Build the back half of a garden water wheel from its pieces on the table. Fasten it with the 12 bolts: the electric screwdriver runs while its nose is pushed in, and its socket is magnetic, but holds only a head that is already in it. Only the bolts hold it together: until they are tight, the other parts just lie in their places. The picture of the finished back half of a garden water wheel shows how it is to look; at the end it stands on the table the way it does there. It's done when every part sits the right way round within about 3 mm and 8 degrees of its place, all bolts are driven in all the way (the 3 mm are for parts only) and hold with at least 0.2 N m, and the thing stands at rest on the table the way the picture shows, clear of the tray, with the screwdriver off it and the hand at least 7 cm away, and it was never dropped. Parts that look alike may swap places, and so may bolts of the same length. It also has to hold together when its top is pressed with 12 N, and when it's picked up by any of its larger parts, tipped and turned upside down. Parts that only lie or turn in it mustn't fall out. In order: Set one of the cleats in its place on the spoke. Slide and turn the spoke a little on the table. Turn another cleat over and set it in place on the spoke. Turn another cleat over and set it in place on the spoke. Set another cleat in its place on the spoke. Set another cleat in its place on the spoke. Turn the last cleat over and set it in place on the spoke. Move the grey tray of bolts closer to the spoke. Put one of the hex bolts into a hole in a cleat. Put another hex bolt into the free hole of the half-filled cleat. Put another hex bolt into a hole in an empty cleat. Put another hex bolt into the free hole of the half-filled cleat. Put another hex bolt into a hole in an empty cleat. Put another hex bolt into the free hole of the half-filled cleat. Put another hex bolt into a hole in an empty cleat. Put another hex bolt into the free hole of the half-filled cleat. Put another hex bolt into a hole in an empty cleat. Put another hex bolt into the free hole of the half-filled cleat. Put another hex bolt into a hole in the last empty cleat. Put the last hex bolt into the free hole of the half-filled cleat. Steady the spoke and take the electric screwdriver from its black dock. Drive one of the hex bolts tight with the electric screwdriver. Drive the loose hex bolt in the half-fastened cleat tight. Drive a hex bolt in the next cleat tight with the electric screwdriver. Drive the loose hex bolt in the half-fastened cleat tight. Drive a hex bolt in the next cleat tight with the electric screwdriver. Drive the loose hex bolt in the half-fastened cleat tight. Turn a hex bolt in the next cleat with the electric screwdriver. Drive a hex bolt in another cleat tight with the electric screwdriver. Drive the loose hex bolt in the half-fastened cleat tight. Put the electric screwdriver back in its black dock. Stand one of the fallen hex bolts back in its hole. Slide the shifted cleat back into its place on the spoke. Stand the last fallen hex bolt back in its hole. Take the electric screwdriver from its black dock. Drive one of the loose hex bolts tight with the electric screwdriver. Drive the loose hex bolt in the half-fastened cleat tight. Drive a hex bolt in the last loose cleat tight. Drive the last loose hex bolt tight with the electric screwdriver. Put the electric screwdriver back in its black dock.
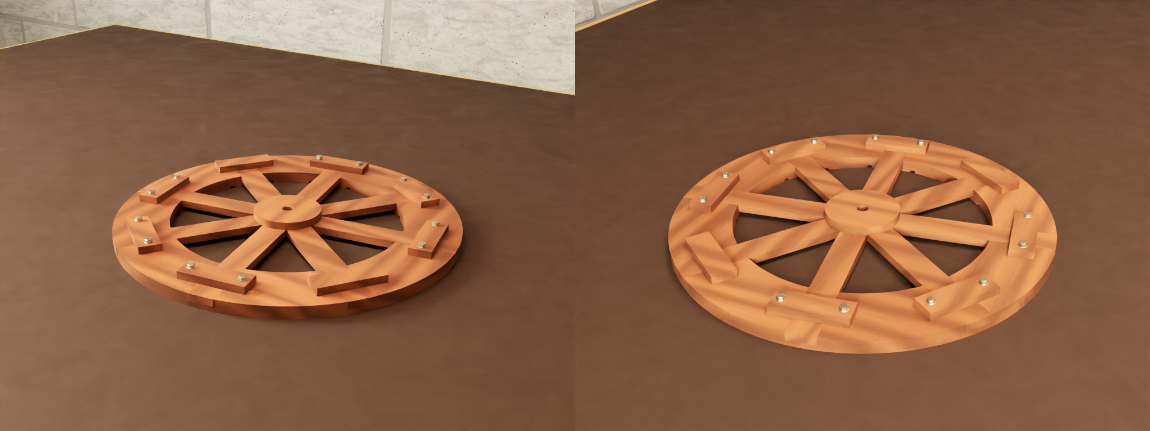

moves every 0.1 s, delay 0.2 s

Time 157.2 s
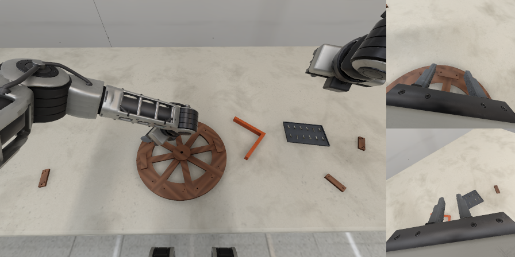C553 R581564343531567568591500459029e624540267 L464623343440571537552500585067e438546308 E500553

L481493493501497490500
L475493488501496487504
L468494484501495483500
L462496482501494480500
L459498481501493479500
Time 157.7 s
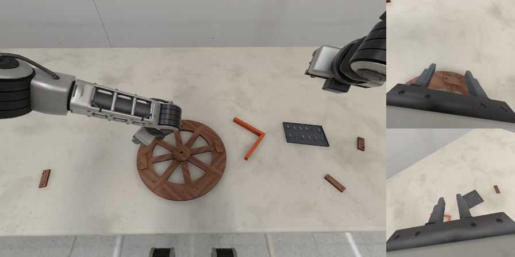C553 R581564343531567568591500459029e624540267 L452620338454582535545488588071e416540303 E500553

L459498481500493479500
L459499481499493479500
L458498481499492479503
L458497481498492479500
L460497481497492479500
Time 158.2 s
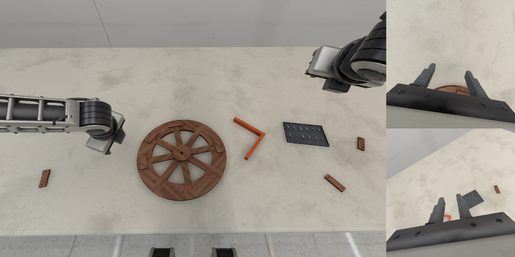C553 R581564343531567568591500459029e624540267 L432619328483593531527474593071e383535276 E500553

L461500481496492479497
L461504481495492479500
L461507480495492479500
L461508480495492479500
L461508480494493480500
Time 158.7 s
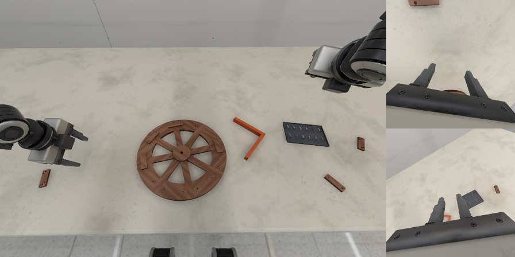C553 R581564343531567568591500459029e624540267 L408620317520595524499476597071e373530247 E500553

L461507481493493480500
L465507483493493481500
L471508486493494482500
L478507490494496485500
L484506494496497489500
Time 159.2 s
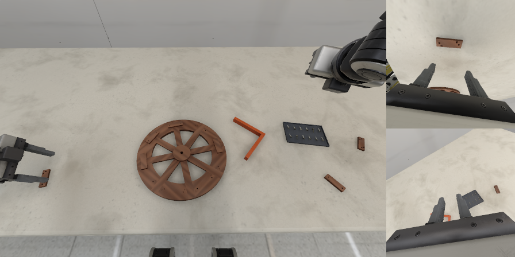C553 R581564343531566568591500459029e624540267 L389624307548586518480490598071e372531244 E500553

L491505497497498493500
L496504499
L499502500500499499500
hold
hold
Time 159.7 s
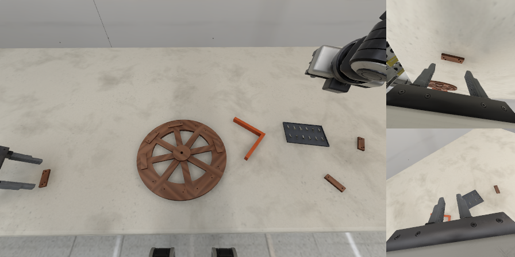C553 R581564343531567568591500459029e624540267 L383627305560578516475499597071e373534249 E500553

hold
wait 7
L500502500
L499505500
L499509499
L499511499
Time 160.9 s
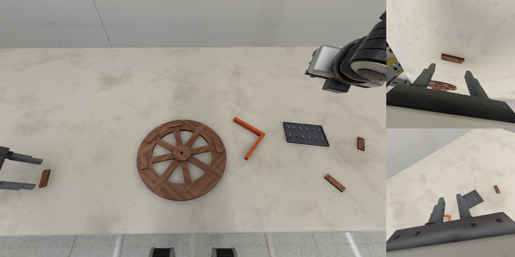C553 R581564343531567568591500459029e624540267 L383627305560578516475499597071e373534250 E500553

L500512500
L500511500
L500508500
L500504500
hold
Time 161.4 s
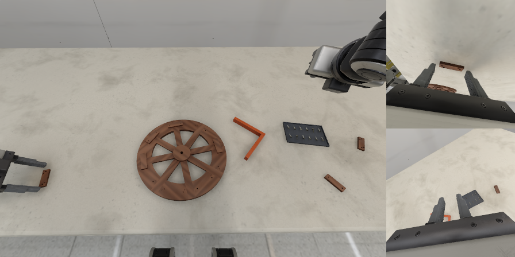C553 R581564343531567568591500459029e624540267 L382633305560578516475499597071e374538253 E500553

hold
L500500500499500500476
hold
hold
hold
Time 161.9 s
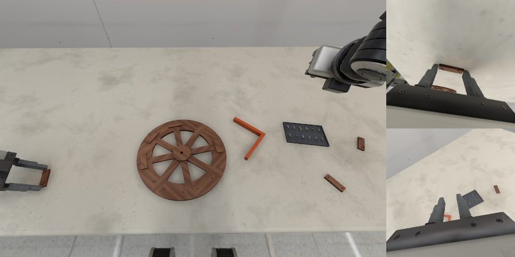C553 R581564343531567568591500459029e624540267 L382633305560579515475500597057e375538254 E500553

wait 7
L500498500
L501495500
L502491500498501500500
L505487500494503499500
L510486501489505498500
L515487502485506498500
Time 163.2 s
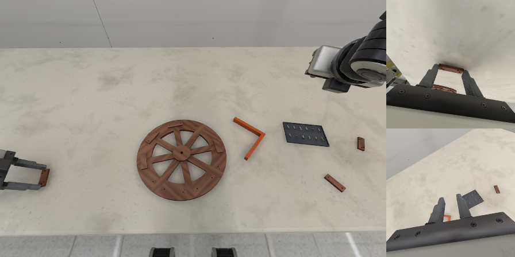C553 R581564343531566568591500459029e624540267 L383630304561579511477504597057e374536253 E500553

L520489500480508499500
L524491499476510501500
L525495500475512504500
L525497500476513507500
L526497500478513511500
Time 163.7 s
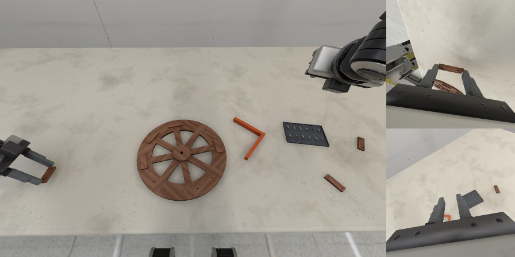C553 R581564343531566568591500459029e624540267 L393624305560577476490537592057e379538267 E500553

L526497501480513515500
L526498501484514518500
L526499500487514521500
L525500500491514523500
L523501501495514524500e523501524
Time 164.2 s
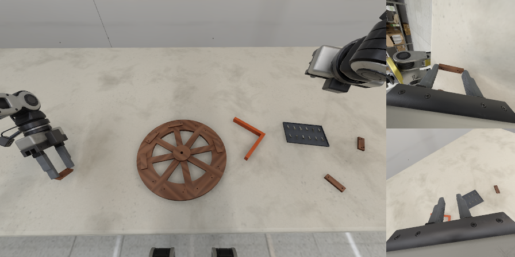C553 R581564343531567568591500459029e624540267 L407623305528572436496567574057e391539285 E500553

L523501502499513525500
L523501502503512525500
L523501502507512524500
L523502501510512524500e525503516
L523503501513512523500
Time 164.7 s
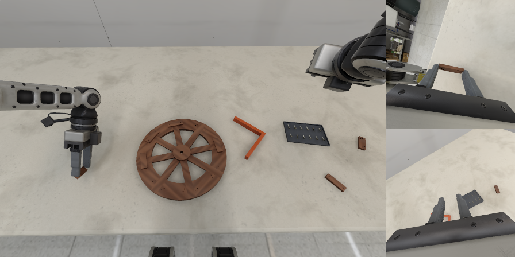C553 R577565337531567568591500459029e620541262 L417624301476571433483564574057e401538294 E500553

L523504500516511520500
L523504500519511518500
L522505501521510517500
L519507502520509514500
L517510502518508511500
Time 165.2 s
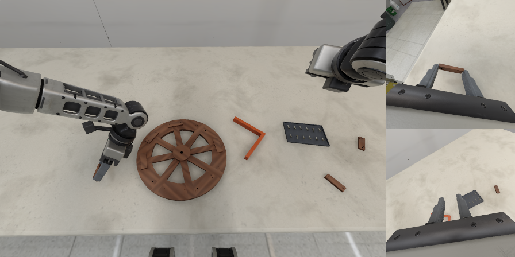C553 R581564343531566568591500459029e624540267 L433625306436568464481531593057e421539306 E500553

L513512501514506508500
L509512500510505505500
L505511500506503503500
L502509499
L500506499501500500500
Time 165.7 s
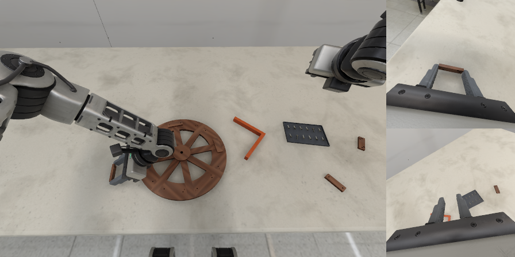C553 R581564343531567568591500459029e624540267 L440631307423563492490502600057e433545308 E500553

hold
hold
hold
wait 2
L500502500500500500514
L500502500500500500510
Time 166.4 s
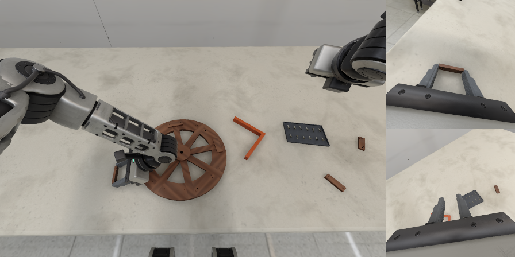C553 R581564343531566568591500459029e624540267 L441633306422562493491500600057e434546307 E500553

hold
hold
L499499501
L500497501
L500494500
L500490500
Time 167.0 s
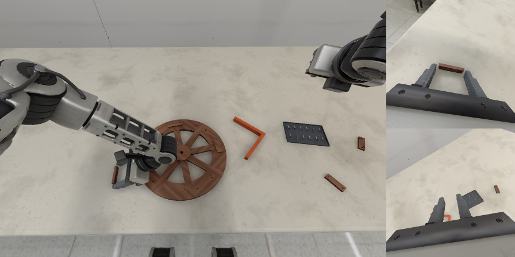C553 R581564343531567568591500459029e624540267 L440633307422562493491500600067e434546307 E500553

L500487500
L500489500
L500492501
hold
L500499500
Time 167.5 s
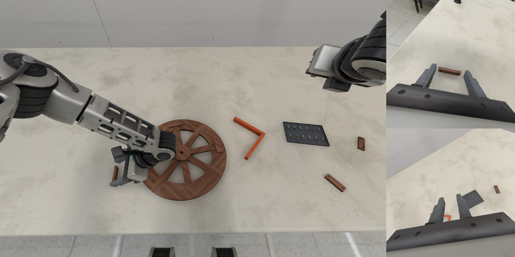C553 R581564343531566568591500459029e624540267 L441628307422562493491500600067e432543308 E500553

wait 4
L500499500
L500497500500500498500e498493501
L499495500500500494500
L499495500501500490504
L498495499502500484500
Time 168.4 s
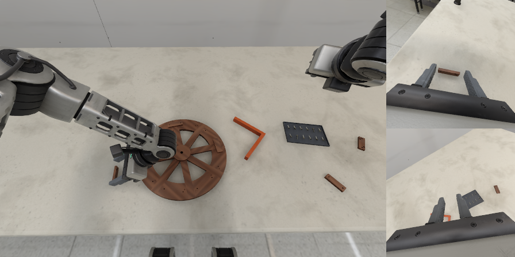C553 R581564343531567568591500459029e624540267 L440626307424565493491500600067e430540308 E500553

L497495500502500478500e449488484
L497496500502500473500
L497497500503500470500
L498498500503500469500
L498499500503500469500
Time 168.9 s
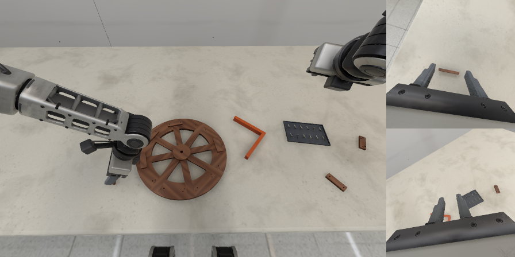C553 R577564337531567568591500459029e620541262 L435624302459591497491500600071e400533293 E500553

L497500500503500469500
L498501499503500468500e461498446
L499502499502500468500
L500503499502500469500
L500504500503500471500
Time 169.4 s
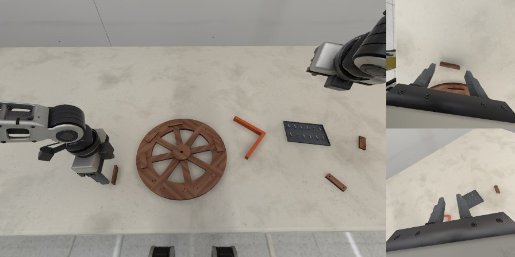C553 R577564337531567568591500459029e620541262 L435624302512599501492500600071e376531266 E500553

L500503501503499474500
L500503501503500479500
L500504501503500485500
L501503500501500491500
L501502500500500495500
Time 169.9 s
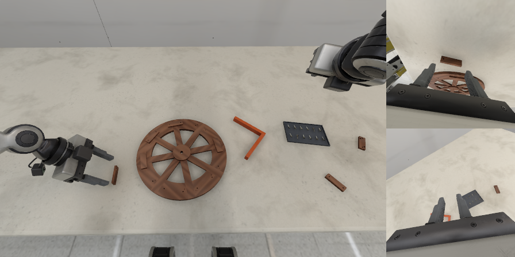C553 R577565337531567568591500459029e620541262 L434626302556583505491500600071e371535254 E500553

hold
hold
hold
hold
hold
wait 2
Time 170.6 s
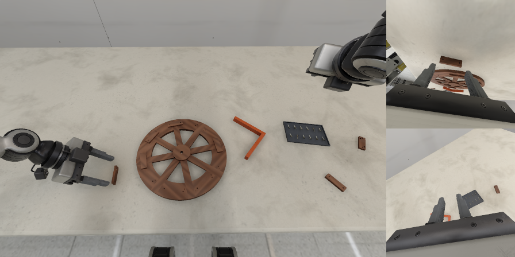C553 R577565337531567568591500459029e620541262 L435627302561579506491500600071e371536253 E500553

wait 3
L500502500
L499504500
L499507500
L499510499
L499512498
L499511499
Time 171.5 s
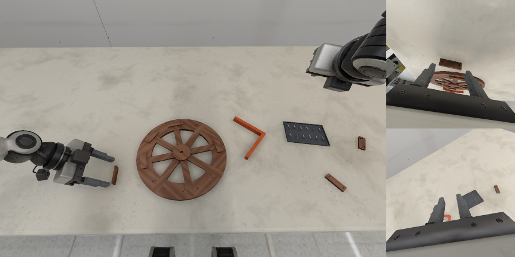C553 R577565337531567568591500459029e620541262 L434630302561579506491500600071e372537255 E500553

L500509500
L500506500
L500503500
hold
hold
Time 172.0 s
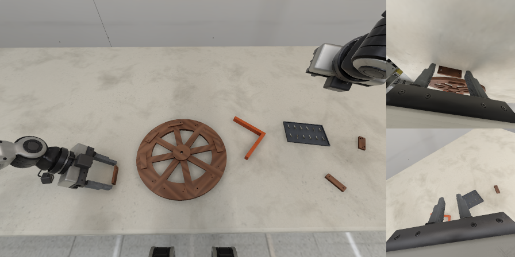C553 R577565337531567568591500459029e620541262 L434634302561579506491500600071e373540256 E500553

L500500500500500500476
hold
hold
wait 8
L500498500501500500500
L501495500502501500500
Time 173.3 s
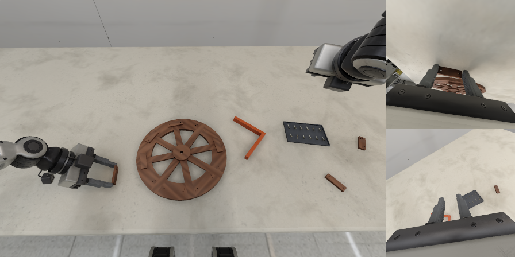C553 R577565337531567568591500459029e620541262 L434634302561579506491500600057e373540256 E500553

L503491501505504501500
L505488503509507501500e498492498
L511486507513510502500
L517485511517513504500
L524487515520516505500
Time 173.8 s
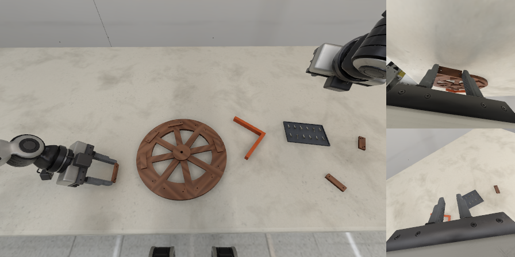C553 R577565337531567568591500459029e620541262 L437629303561579511501486599057e372537255 E500553

L529490519523518506500
L532493522524518507500
L534494522523518508500
L534493522523518509500e513509523
L534493523524519510500
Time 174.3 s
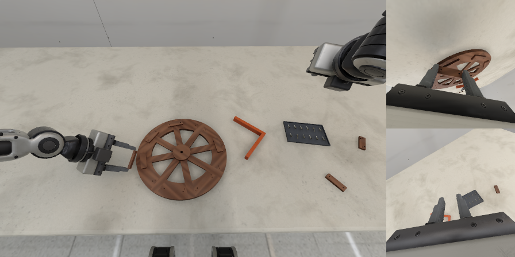C553 R577564337531567568591500459029e620541262 L455623315556578526539447575057e376536266 E500553

L532494524524518510500
L532494525523518511500
L532497524523518512500
L532499523523518513500
L533501521522517514500
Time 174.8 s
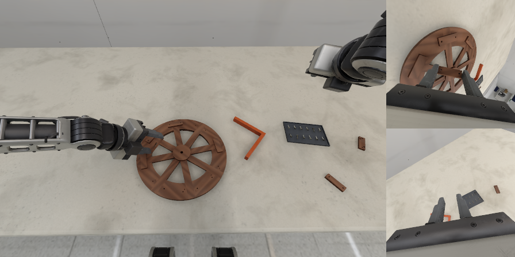C553 R581563343531567568591500459029e624540267 L475620331552576539568435534057e389543282 E500553

L533503520522517514500
L533503522522517515500
L533503523521516516500
L534503524521516517500
L533505524521515517500
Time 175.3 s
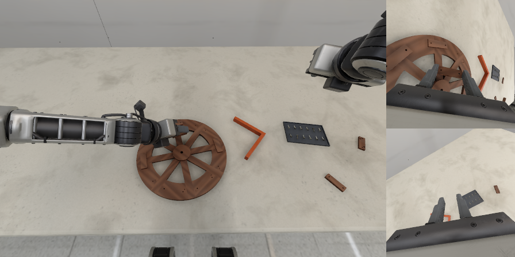C553 R581563343531567568591500459029e624540267 L494621343547570554587454484057e406551294 E500553

L529508521519514516500
L524510516517513515500
L516510511513510513500
L510510507509507510500
L505508504506504506500
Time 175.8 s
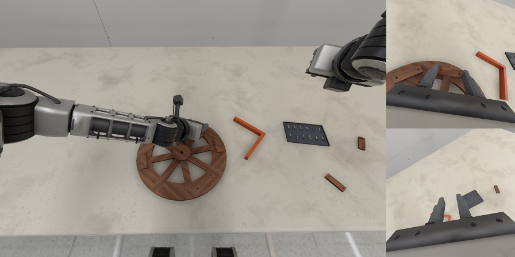C553 R581563343531567568591500459029e624540267 L508625353542563565587492451057e425554302 E500553

L502506501503502503500
hold
hold
hold
hold
hold
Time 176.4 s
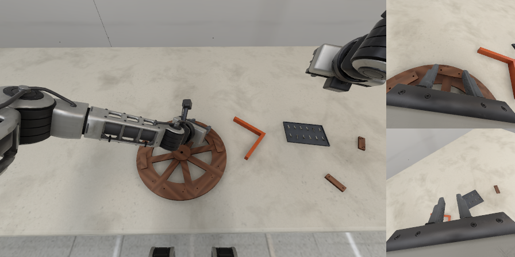C553 R581563343531567568591500459029e624540267 L510628354541562567585500448057e428555303 E500553

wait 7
L499501500
L499502499501500500500
L499502499
L499502500
hold
L500502500
L500502500
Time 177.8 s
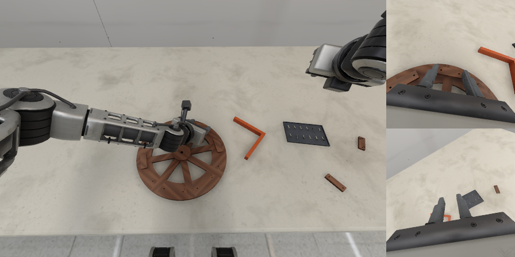C553 R581563343531567568591500459029e624540267 L509629354541561567585500448057e428556302 E500553

L500502499
hold
L500501500
hold
L500501500
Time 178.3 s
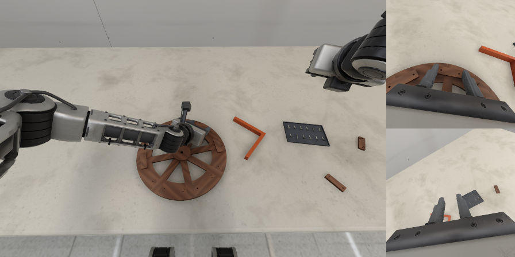C553 R581563343531567568591500459029e624540267 L509630354541561567585500448057e428557302 E500553

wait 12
L499501499500500500515
L499501499500500500510
hold
hold
hold
hold
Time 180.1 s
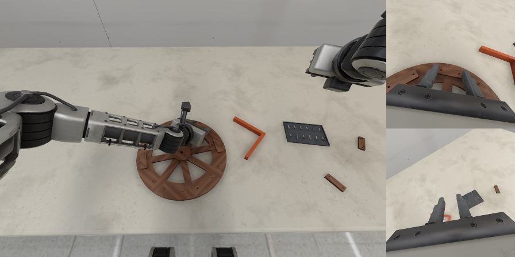C553 R581563343531567568591500459029e624540267 L509630354541561567585500448071e428557302 E500553

L500498501
L501496501
L501493500
L501488500
L500487500
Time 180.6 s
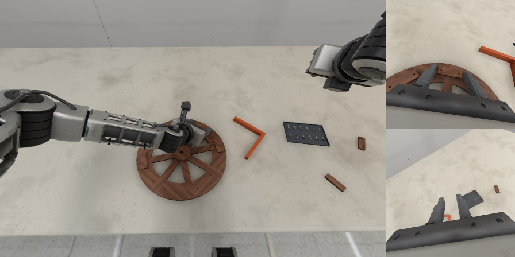C553 R581563343531567568591500459029e624540267 L509628354541561567585500448067e427556302 E500553

L500490500
L500495500
L499498500
hold
hold
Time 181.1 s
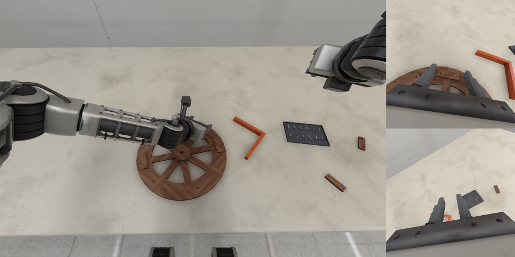C553 R581563343531567568591500459029e624540267 L509624354541561567585500448067e426553303 E500553

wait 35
L500499500
L501496500
L498493499500501499505
L493489498500503498500
L487487495500506498503
L481487491501508497500
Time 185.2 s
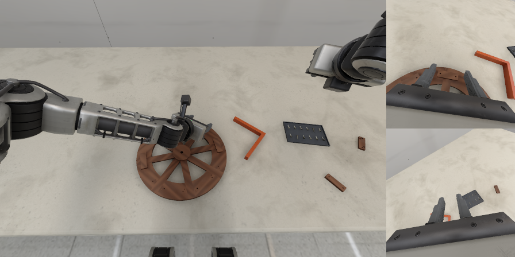C553 R581563343531567568591500459029e624540267 L508622354543561567585499447072e423551303 E500553

L473488488501510496510
L466490484501512495500
L461493480502512494511
L457494477503512494500
L456494477503512494508
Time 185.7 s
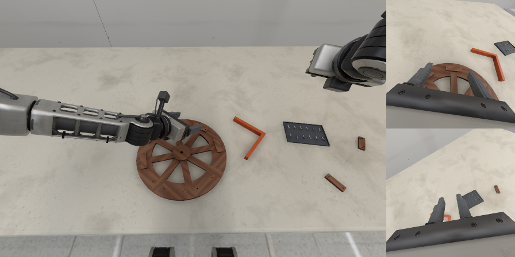C553 R581563343531567568591500459029e624540267 L492615346560555558572494431096e401547292 E500553

L459497480503511493500
L461500482503510494505
L460503483504509495500e481519448
L461503483504509494500
L460503482505509492500
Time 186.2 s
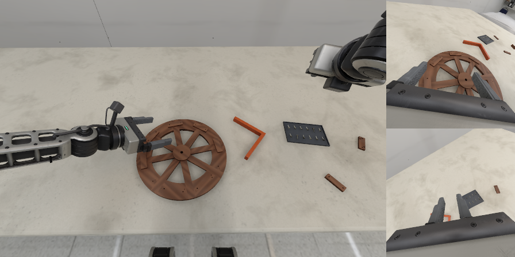C553 R581563343531567568591500459029e624540267 L469614335576545547556492417109e383554264 E500553

L458505479506510492500
L458505478506510491500
L459505478507509491500
L460506479507508491500
L460507480506508491500
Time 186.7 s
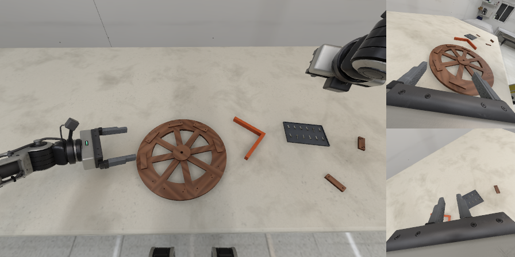C553 R581564343531567568591500459029e624540267 L448616324588530537540494409109e379557249 E500553

L465506482506507491500
L474504486505505493500
L484503490503503495500
L492502495501502497500
L497501498
